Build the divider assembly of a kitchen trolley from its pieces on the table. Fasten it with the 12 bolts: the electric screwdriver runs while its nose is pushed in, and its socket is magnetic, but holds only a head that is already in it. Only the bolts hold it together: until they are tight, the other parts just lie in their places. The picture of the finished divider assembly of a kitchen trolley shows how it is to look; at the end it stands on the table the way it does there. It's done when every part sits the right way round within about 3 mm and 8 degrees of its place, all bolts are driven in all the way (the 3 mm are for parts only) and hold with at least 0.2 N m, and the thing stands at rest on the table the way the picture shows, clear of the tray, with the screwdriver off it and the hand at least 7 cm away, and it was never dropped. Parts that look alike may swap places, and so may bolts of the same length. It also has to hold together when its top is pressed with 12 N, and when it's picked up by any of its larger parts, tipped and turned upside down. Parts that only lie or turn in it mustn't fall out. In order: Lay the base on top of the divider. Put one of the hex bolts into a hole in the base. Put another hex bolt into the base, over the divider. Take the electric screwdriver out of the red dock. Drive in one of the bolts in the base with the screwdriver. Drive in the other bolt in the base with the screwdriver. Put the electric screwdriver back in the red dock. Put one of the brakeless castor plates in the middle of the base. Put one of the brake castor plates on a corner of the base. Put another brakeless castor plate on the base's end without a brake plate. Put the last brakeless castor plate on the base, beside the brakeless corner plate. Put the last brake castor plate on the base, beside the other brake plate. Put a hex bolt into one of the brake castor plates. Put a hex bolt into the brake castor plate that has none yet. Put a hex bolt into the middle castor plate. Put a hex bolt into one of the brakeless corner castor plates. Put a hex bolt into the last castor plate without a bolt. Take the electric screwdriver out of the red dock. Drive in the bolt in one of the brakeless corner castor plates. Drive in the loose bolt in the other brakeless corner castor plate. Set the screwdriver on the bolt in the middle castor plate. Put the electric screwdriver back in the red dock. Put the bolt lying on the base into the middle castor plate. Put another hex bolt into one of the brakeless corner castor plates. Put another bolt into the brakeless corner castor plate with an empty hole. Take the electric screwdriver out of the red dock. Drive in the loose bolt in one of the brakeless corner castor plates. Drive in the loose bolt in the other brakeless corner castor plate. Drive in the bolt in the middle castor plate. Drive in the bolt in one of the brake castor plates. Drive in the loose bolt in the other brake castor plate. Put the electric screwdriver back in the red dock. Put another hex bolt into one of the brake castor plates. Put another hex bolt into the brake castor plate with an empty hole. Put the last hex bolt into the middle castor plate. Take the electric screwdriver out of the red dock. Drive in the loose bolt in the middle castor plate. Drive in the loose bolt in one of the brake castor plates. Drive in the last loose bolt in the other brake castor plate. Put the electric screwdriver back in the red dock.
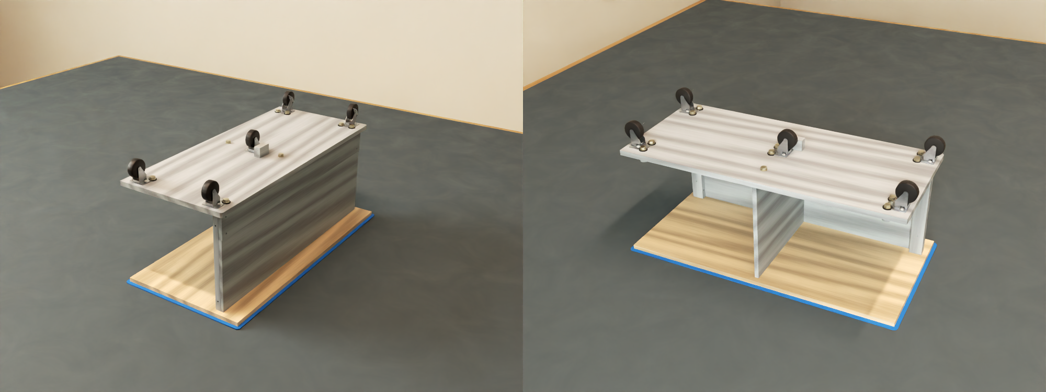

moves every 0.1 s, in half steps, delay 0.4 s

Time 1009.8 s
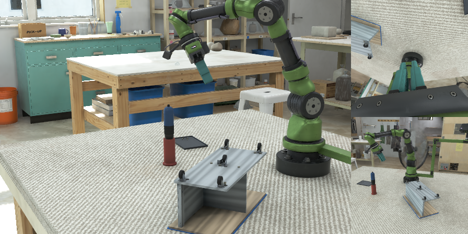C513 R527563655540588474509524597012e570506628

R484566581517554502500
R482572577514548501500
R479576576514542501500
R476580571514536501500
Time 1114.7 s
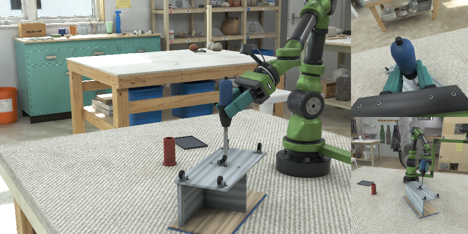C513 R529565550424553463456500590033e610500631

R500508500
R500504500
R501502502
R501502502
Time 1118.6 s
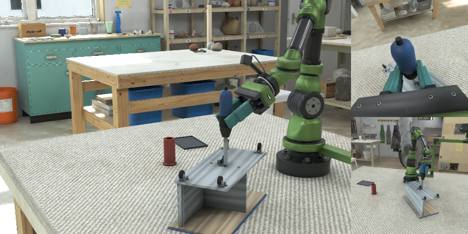C513 R529571550424553463456500590033e606499629

R500508500
R500508500
hold
R500508500
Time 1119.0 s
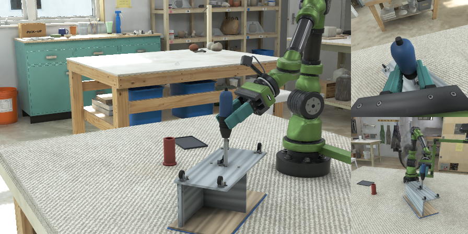C513 R530571550424553463456500590033e605499629

hold
hold
hold
R500508500
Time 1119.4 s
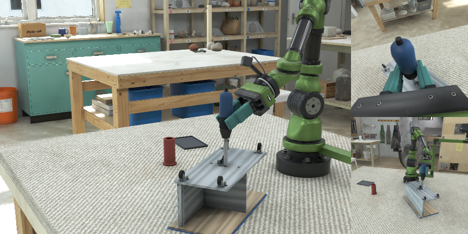C513 R530572550424553463456500590033e605499629

hold
hold
R500508500
hold
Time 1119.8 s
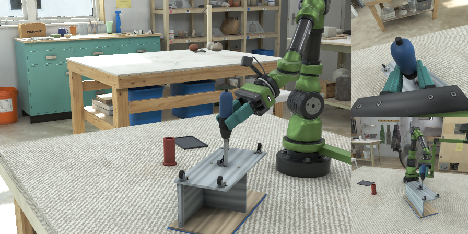C513 R530572550424553463456500590033e605499629

hold
hold
hold
hold
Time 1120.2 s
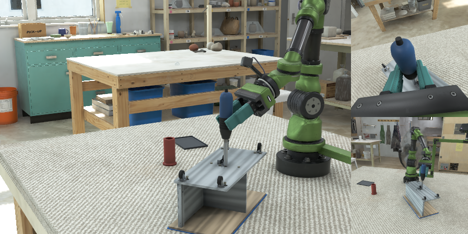C513 R530572550423553463456500590033e605499629

hold
hold
hold
hold
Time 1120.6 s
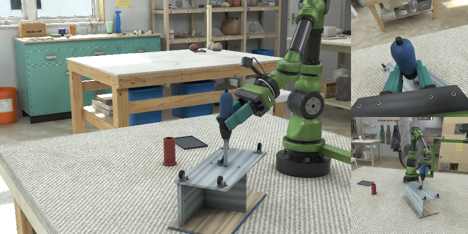C513 R530572550423553463456500590033e605499629

R500508500
hold
hold
R500508500
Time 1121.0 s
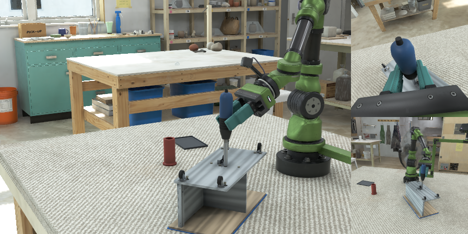C513 R530572550423553463456500590033e605499629

hold
hold
hold
hold
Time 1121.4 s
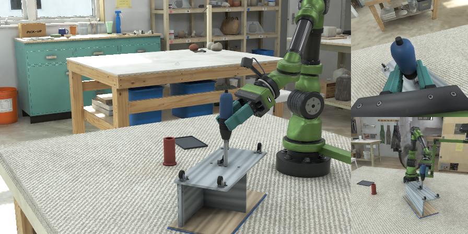C513 R530572550423553463456500590033e604499629

R500508500
hold
hold
hold
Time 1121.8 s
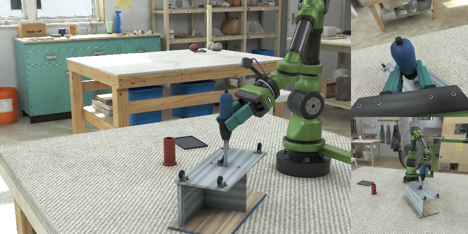C513 R530572550423552463456500590033e604499629

hold
R500508500
hold
hold
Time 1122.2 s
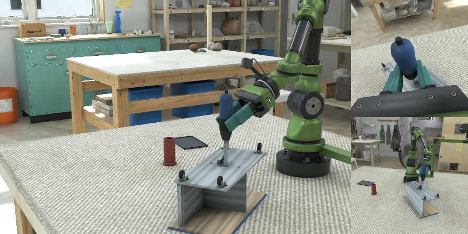C513 R530573550424553462455500590033e604499629

hold
hold
hold
hold
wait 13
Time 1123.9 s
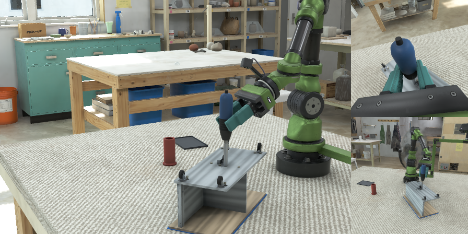C513 R530573550423552463456500590033e604499629

hold
hold
hold
hold
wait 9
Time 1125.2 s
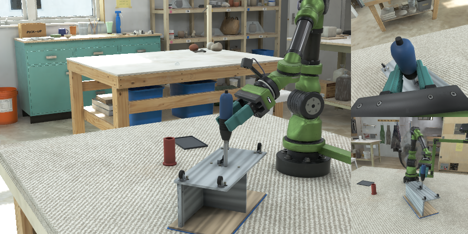C513 R530573550423552463456500590033e604499629

hold
hold
hold
hold
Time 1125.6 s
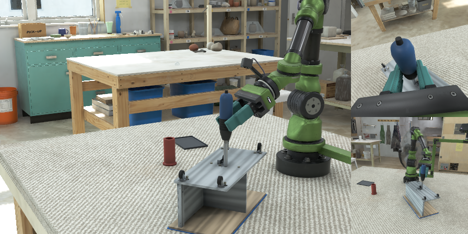C513 R530573550423552463456500590033e604499629

hold
hold
hold
hold
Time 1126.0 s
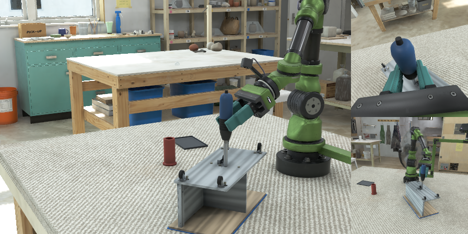C513 R530573550423552463456500590033e604499629

hold
hold
hold
hold
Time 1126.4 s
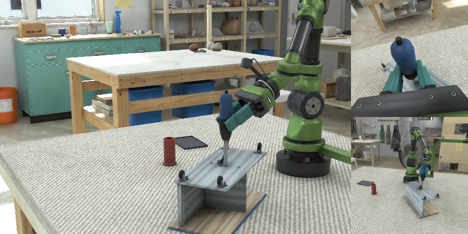C513 R530573550423552463456500590033e604499629

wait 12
R500506500
R500500500
R500492500
R500486500
R500478500
R500466500
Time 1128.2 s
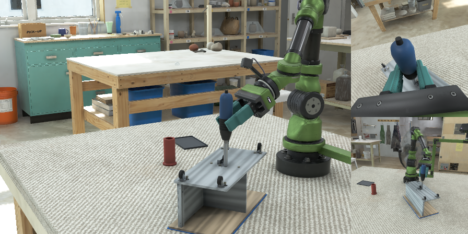C513 R530572550423552463456500590033e604499629

R499462498498500501500
R500462493496500500500
R496458481495498496500
R494452469494494490500
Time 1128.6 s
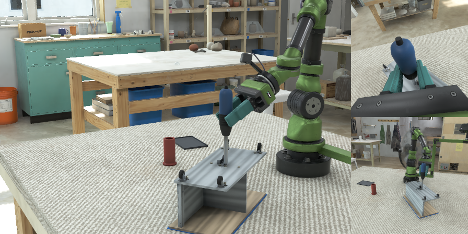C513 R530569550424553463456500590033e607499630

R491458448495492487500
R490470423496488484500
R491486408498490488500
R495498406500494496500
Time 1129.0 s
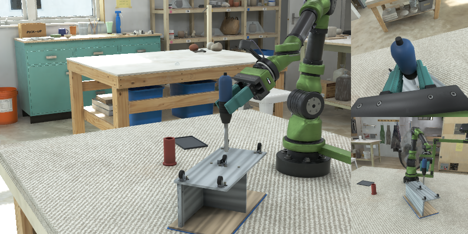C513 R529560548426554460455504589033e610500632

R498510420502500503500
R502518439501504511500
R502520460501506513500
R500522477503508514500
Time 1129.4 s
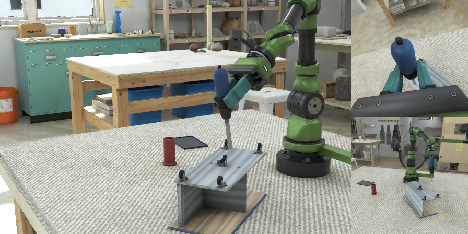C513 R527555530435561454450511586033e597499626

R500522488505508513500
R500518496503506510500
R499518498501504506500
R500522500
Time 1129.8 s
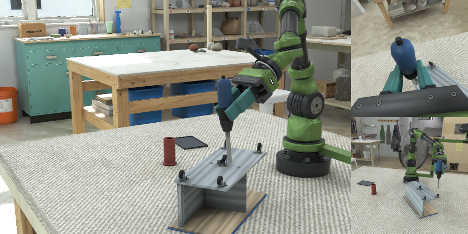C513 R527559518429557458453505588033e585503616

R501522502
R500522500
R500520500
R500514500
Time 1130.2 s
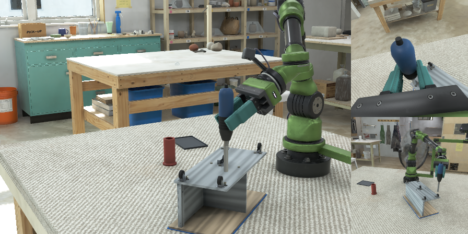C513 R527564517424553463456500590033e582505610

R500508500
R500504500
R500502500
R498502501
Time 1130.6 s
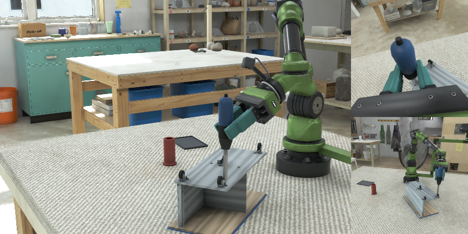C513 R526569517424553463456500590033e581506609

hold
R500502496
R502500496
R505502497
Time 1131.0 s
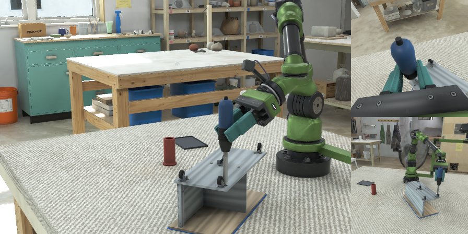C513 R526570517424553463456500590033e581506608

R507502500
R506502503
R502502503
R493502504
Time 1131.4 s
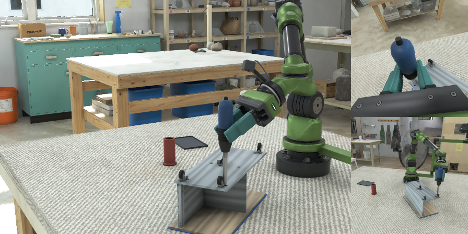C513 R526570517423553463456499590033e580506608

R494500501
R496498498
R498500497
R502500496
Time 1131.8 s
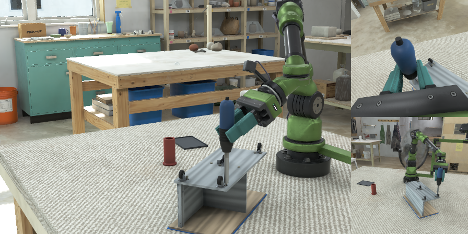C513 R527570518424553463456500590033e581506608

R505500497
R507500500
R505500504
R499502505
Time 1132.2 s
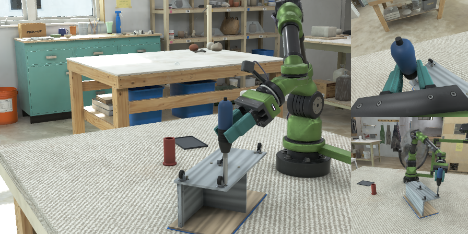C513 R526570517424553463456500590033e580506608

R497502502
R496502500
R496502498
R498502497
